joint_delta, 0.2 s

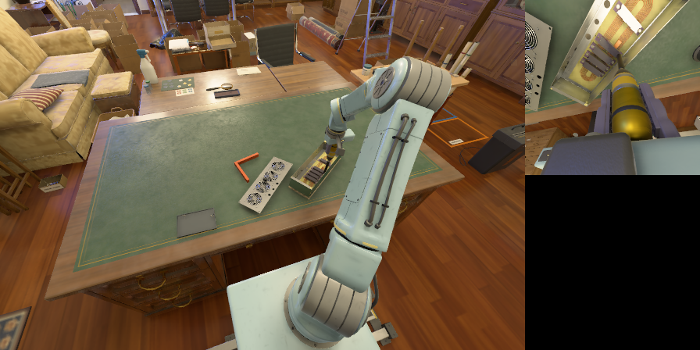R joints 45 44 21 95 -33 50 -24, 536 -288 928, 3 -1 -100, -7 -100 0, 33. Torso joints 540. Base. Camera 13 162 1523, 62 -20 -76, -30 -95 0

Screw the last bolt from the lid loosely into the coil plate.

R502503502501502500499467 B500500500
